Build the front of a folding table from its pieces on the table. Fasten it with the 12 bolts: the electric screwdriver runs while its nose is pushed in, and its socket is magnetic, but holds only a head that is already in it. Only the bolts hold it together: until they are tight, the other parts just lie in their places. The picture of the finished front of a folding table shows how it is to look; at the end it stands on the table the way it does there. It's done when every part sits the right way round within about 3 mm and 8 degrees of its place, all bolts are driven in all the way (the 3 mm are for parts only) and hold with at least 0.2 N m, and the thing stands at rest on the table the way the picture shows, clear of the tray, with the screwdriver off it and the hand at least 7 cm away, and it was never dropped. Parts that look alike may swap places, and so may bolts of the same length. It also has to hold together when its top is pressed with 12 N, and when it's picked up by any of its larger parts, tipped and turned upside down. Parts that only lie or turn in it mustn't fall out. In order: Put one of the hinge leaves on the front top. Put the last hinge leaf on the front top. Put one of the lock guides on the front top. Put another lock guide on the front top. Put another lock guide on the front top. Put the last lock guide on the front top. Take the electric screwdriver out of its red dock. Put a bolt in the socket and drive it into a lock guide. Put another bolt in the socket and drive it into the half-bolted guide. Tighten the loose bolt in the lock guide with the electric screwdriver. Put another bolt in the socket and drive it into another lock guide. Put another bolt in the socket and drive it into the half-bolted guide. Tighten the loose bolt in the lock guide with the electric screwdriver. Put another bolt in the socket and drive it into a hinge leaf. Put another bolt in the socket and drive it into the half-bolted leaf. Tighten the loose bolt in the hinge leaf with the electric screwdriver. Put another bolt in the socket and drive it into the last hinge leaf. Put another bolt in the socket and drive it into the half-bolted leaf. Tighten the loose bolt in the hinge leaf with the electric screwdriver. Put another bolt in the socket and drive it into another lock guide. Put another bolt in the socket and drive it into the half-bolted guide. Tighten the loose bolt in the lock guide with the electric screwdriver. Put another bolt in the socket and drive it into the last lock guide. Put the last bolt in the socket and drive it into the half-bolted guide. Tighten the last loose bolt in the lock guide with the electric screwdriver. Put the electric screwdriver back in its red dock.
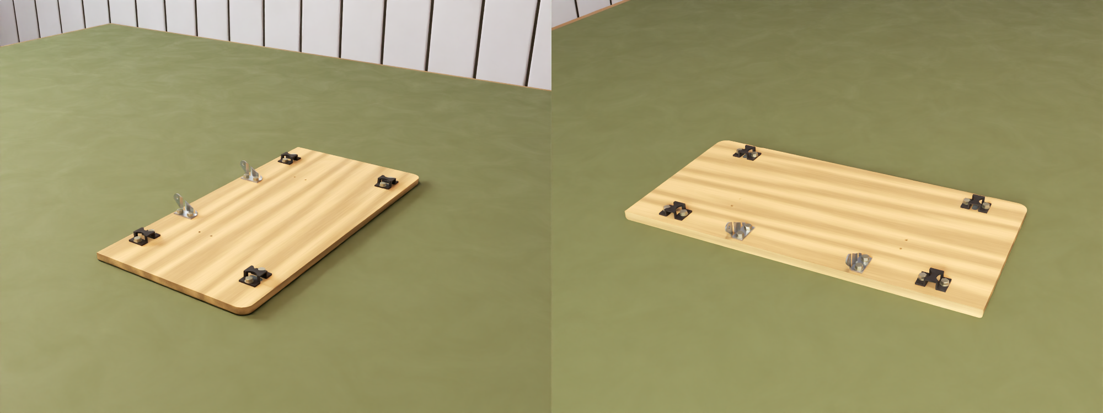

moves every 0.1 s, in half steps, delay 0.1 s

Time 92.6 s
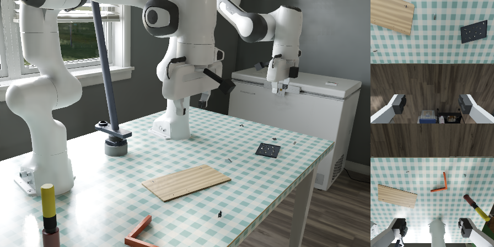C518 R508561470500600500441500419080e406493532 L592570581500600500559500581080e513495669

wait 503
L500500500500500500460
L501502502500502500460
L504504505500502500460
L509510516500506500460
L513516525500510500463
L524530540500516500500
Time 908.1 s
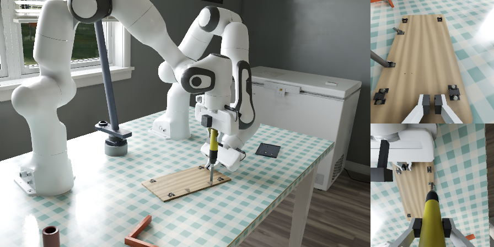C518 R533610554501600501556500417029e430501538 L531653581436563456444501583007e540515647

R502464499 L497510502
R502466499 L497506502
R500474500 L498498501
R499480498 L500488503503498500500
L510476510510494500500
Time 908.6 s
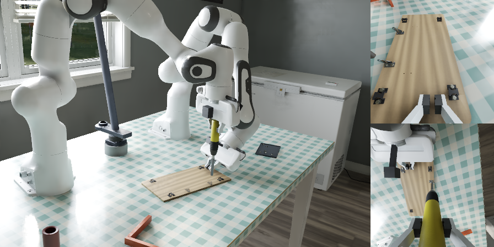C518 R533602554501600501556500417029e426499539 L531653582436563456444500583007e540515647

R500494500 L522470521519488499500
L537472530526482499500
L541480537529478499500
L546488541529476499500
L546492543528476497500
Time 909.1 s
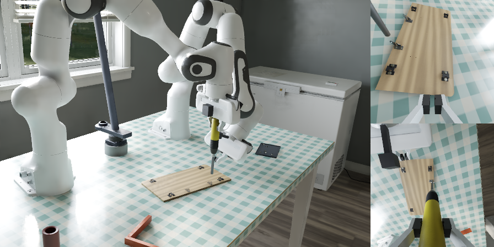C518 R533601554501600501556500417029e426499539 L539646589442571460432485572007e534508652

L548496542528476497500
L548498542528476497500
L548498542526474496500
L548498542526472496500
L548498542526472496500
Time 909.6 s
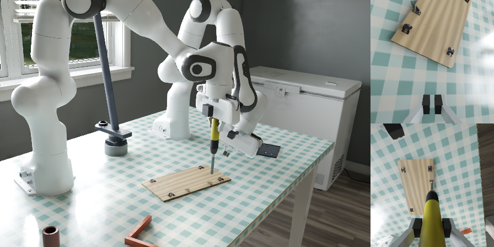C518 R533601554501600501556500417029e426499539 L551645600452581467417471548007e530504656

L549500544525472494500
L549500541524472492500
L548502542523472494500
L549502544523472494500
L550500545521470492500
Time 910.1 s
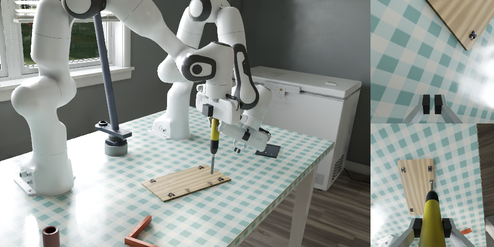C518 R533601554501600501556500417029e426499539 L564645612464590475407467517007e529503659

L550500545521470492500
L550502545520470490500
L552504544519470492500
L549504544517468490500
L549504541517468490500
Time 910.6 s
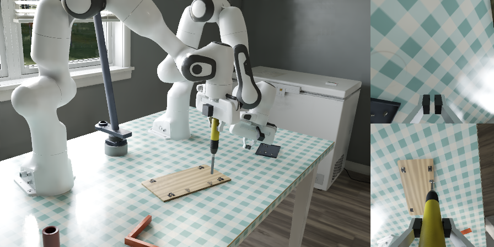C518 R533601554501600501556500417029e426499539 L578646624476596483405473484007e530502661

L548504539516468488500
L548506542516468488500
L544506545516468488500e500508480
L545506546513468488500e491512457
L545506542512468486500e481518440
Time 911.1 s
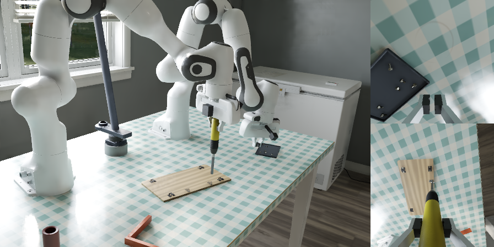C518 R533601554501600501556500417029e426499539 L590647635489599492413486453007e531504659

L541508537511470487500e484524437
L537510530509476489500e489526444
L528512525509482491500
L518514514507486493500e501522467
L509514506504492495500
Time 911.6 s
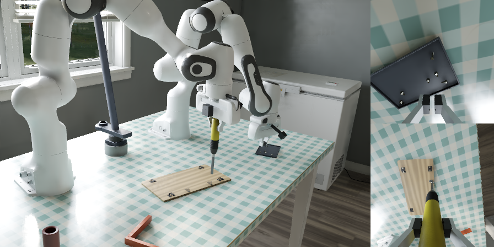C518 R533601554501600501556500417029e426499539 L599649644499600499425498433007e529509646

L504512502e500514480
hold
hold
hold
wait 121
L498506501
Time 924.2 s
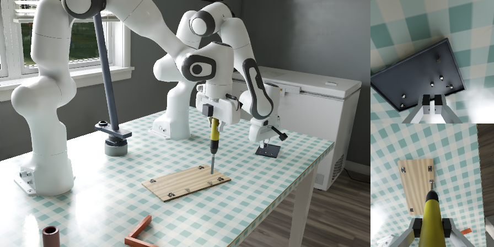C518 R533601554501600501556500417029e426499539 L600651645500600500427500432007e529512642

L498516501e519506506
L500524503e531506512
L501520502e530506515
L500512500
hold
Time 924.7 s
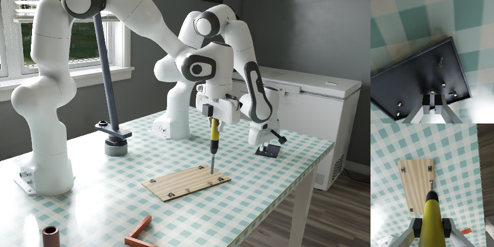C518 R533601554501600501556500417029e426499539 L600656645500600500427500432007e534513643

L500502500
hold
hold
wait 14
L500498500500500500497
hold
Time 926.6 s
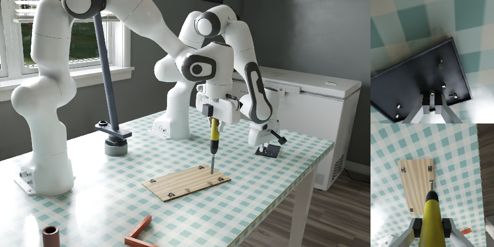C518 R533601554501600501556500417029e426499539 L600656645500600500427500432007e535513644

hold
hold
L500500500500500500497
hold
hold
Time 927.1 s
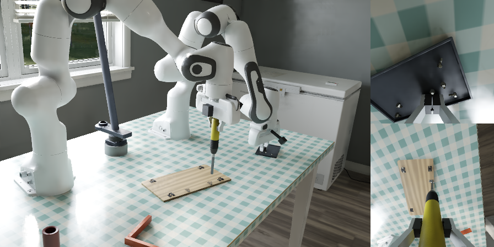C518 R533601554501600501556500417029e426499539 L600656645500600500427500432002e535513644

hold
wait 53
R501496502500504500500 L500496500
R501494504500508500500 L500492500
R501490509500512500500 L499484498498502501500e487490502
R503488515500518500500 L494478495494506502500
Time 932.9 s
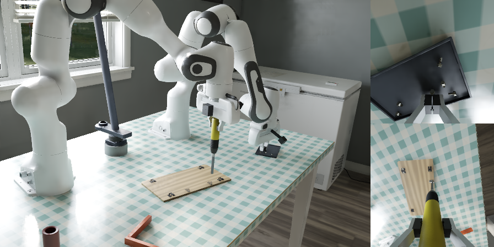C518 R533601554501600501554500416029e426499539 L600655645500600500427500432002e534513644

R504484519500522500500 L488472487485512503500
R503482525500526500500 L479470478479516505500
R503478525500532500500 L471470469475520506500
R504476526500534500500 L465472466473520507500
R505476528500534500500 L463476462472520505500
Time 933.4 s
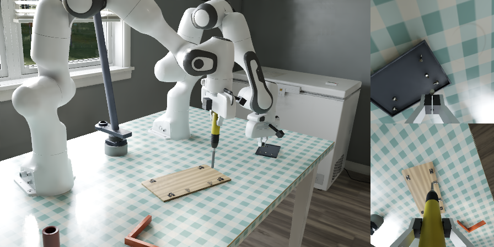C518 R534597560501600501533500406029e425499540 L595648640497599486419489442002e531506652

R505476531500534500500 L462478461471522504500
R507476530500536500500 L462480461470522502500
R507476530500536500500 L462482461470520502500
R505478528501534502500 L459482460470520502500
R506476525500534500500 L459482460468520501500
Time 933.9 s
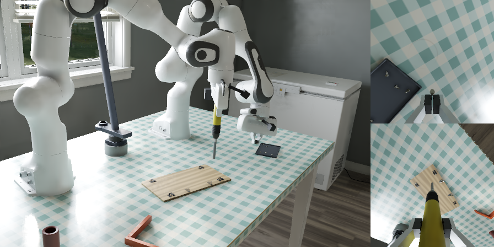C518 R535591567501600500500500400029e425499542 L586642630490592462410475464002e527501661

R504476526500534500500 L458482462467520499500
R505478528500534500500 L457482464469518498500
R503480525500530500500 L459480463468518496500
R502484520500526500500 L460480462468518496500
R502486516502520499500 L460480465468516496500
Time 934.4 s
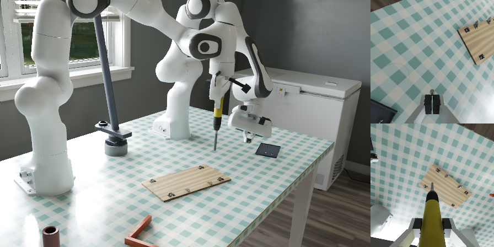C518 R536586574501600500472500404029e425499544 L576638621484580442405471486002e524499665

R501490512502516499500 L458480466467516495500
R503492508500510500500 L458482469468516493500
R504494505500506500500 L456480470467514492500
R501496502500504500500 L454480474467512492500
L452482478467512492500
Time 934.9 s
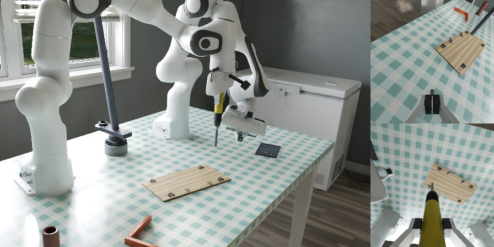C518 R537583577501600500457500410029e426499544 L564632611478560423403478510002e523498667

L450484482467512492500
L450484489467510492500
L454486494470508492500
L460490496475506493500
L468494496479506495500
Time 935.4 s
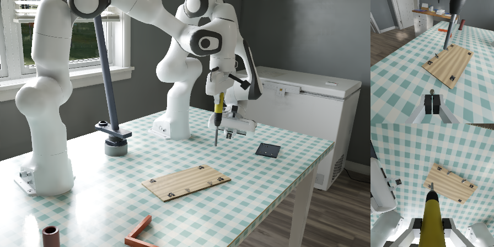C518 R537583577501600500456501410029e425499544 L551628606475538411403493524002e523497668

L475494496483504497500
L482494498489502498500
L489496498493502497500
hold
L498500501
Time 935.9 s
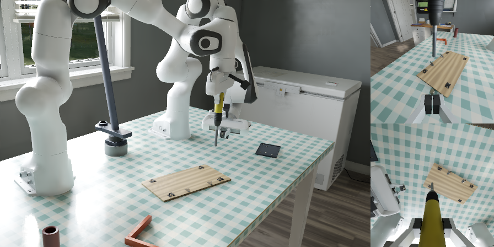C518 R537583577501600500456501410029e425499544 L545626605474527407404500527002e524498667

hold
hold
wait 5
L499504496
L500510490502500499500
L500516483503500498500e513508488
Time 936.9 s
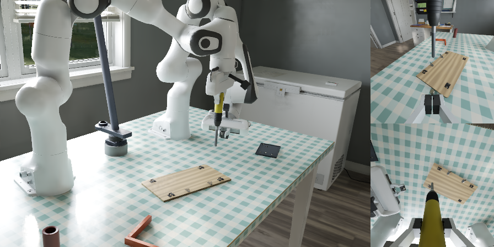C518 R537583577501600500456501410029e425499544 L545626605474527407404500527002e525498666

L497520475505500496500
L494524467e522514486
L491524460503500498500e529516486
L486522453e532518489
L483516448e530516491
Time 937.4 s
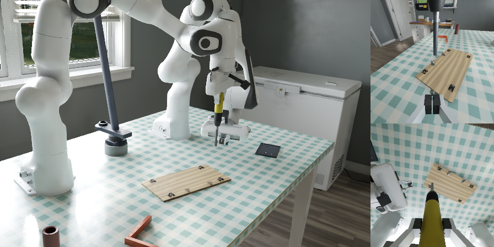C518 R537583577501600500456501410029e425499544 L544632598474530408404501528002e530502662

L480512448500500503500e531516495
L481504450497500502500e529516499
L483498453497500502500e526514501
L485494459497500502500e520510503
L488494469
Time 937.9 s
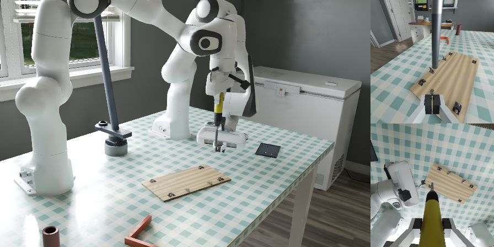C518 R537583577501600500456501410029e425499544 L540634584473528408404500528002e537506661

L493496483498498501500e508504501
hold
hold
hold
hold
hold
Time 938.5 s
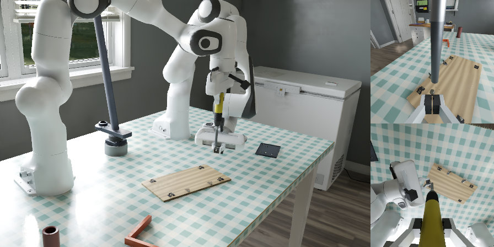C518 R537583577501600500456501410029e425499544 L538633580474527407404500527002e539507662

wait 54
R501500502500502500500
R501500502500508500500
R502502503500520500500
R504506505500532500500
R505508506500538500500
R506508505500536500500
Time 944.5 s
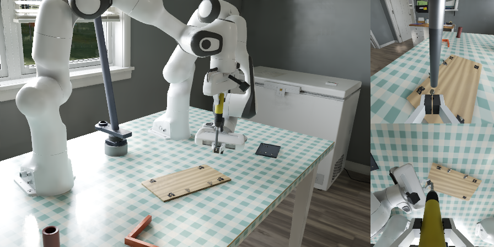C518 R537585578501600500441500419029e426499545 L538633580474527407404500527002e539507662

R506504505500528500500 L500498500
R502502503500514500500
hold
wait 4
R500498500500502500500
hold
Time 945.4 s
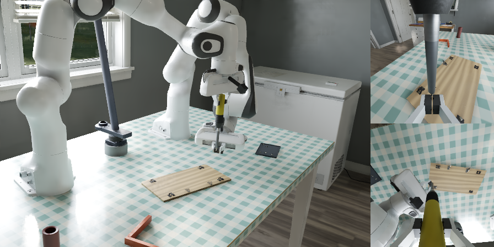C518 R538586579501600500428501430029e428500545 L538633580474527407404500527002e539507662

hold
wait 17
R500498500501500502500
R502496499
hold
hold
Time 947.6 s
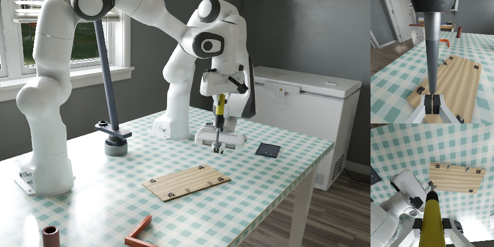C518 R538585579500600500428500431029e428500545 L538633580474527407404500527002e539507662

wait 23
R500500500
R500504500
R500506500
R500504500
R500502500500504500500
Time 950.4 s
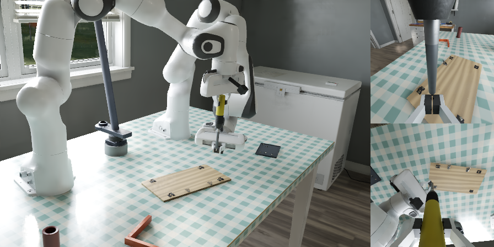C518 R538586579500600500428500431029e428500545 L538633580474527407404500527002e539507662

R500502500500510500500
R500502500500512500500
R500502500500514500500
R499502498500514500500
R499502498500514500500
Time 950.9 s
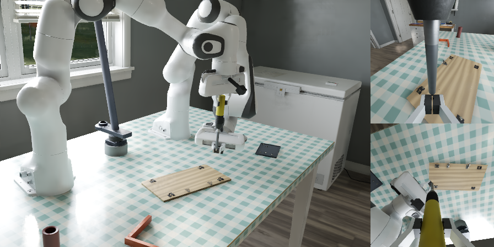C518 R538586579500600500421500438029e428500545 L538633580474527407404500527002e539507662

R500500500500514500500
R500498500500514500500
R500498500500514500500
R500498500500514500500
R500500500500514500500
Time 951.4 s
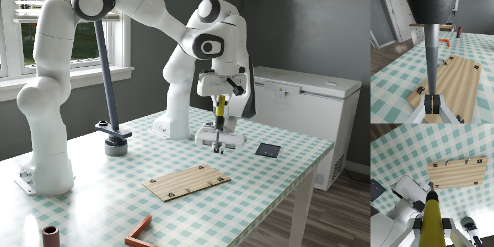C518 R538587579500600500414500449029e428500545 L538633580474527407404500527002e539507662

R500498500500514500500
hold
R501500502500498500500
R501500502500492500500
R500500500500490500500
